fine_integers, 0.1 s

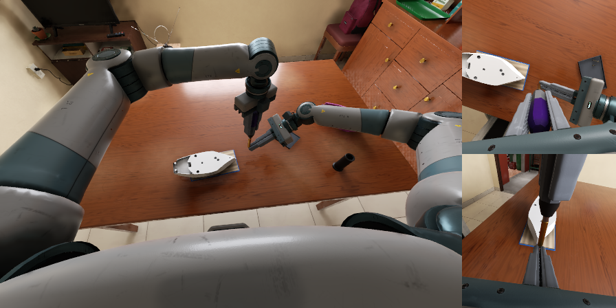R 507 -137 78, -15 81 -57, 98 18 0, 1. L 506 -121 211, -1 -1 -100, 52 -85 0, 29. Base. Camera 123 -9 697, 50 -5 -86, -9 -100 0
50741,-13653,7778,-14641,-17606,-7588,138,50624,-12096,21123,30178,8455,-139,2900,0,0,0

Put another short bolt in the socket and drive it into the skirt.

50740,-13666,7766,-14659,-17629,-7588,0,50666,-12081,21173,29260,11469,-92,0,1,3,2
